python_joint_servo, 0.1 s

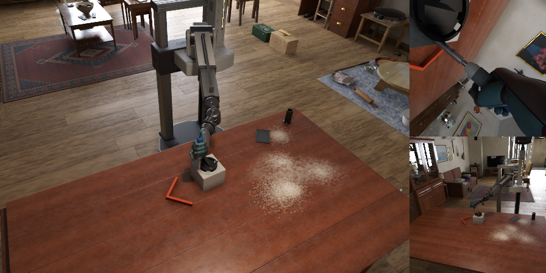R joints 22 79 186 -82 -29 -5, 766 -437 990, 3 -99 -14, 98 5 -18, 0, tips 35 65 102, 19 34 78, 5 29 74, -8 26 68, -21 28 65. Torso joints 678. Base. Camera 1615 -844 1919, -65 38 -66, 47 88 3
arm.servo_j([0.386, 1.384, 0.186, -1.434, -0.500, -0.092])
arm.gripper.move(0.000)
arm.move_thumb(0.035, 0.065, 0.102)
arm.move_index(0.019, 0.034, 0.078)
arm.move_middle(0.005, 0.029, 0.074)
arm.move_ring(-0.008, 0.026, 0.068)
arm.move_little(-0.021, 0.028, 0.065)
torso.move(0.678)
base.move(0.000, 0.000, 0.000)

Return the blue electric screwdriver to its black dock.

arm.servo_j([0.384, 1.381, 0.185, -1.476, -0.508, -0.066])
arm.move_thumb(0.034, 0.067, 0.101)
arm.move_index(0.019, 0.033, 0.076)
arm.move_ring(-0.009, 0.027, 0.067)
arm.move_little(-0.017, 0.029, 0.050)
